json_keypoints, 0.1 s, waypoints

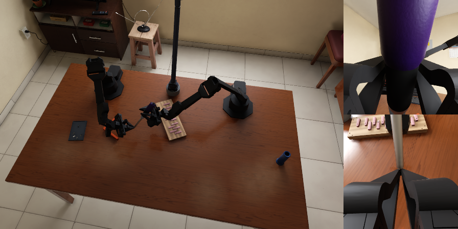R 409 -183 100, -32 64 -70, 89 45 0, 2. L 375 -118 243, 38 -72 58, -89 -47 0, 29. Camera 1114 200 1395, -54 -10 -83, -18 98 -1
{"right": {"points": [447.6, -259.4, 184.5, 399.3, -187.9, 100.4, 418.8, -178.1, 100.4]}, "left": {"points": [329.6, -30.9, 174.0, 353.5, -129.1, 243.3, 397.3, -106.1, 243.1]}}

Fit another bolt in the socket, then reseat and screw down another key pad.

{"right": {"points": [446.9, -258.2, 185.1, 398.9, -186.1, 101.4, 417.7, -176.7, 101.4]}, "left": {"points": [330.4, -31.2, 173.1, 358.2, -127.2, 242.3, 393.3, -108.9, 242.3]}}
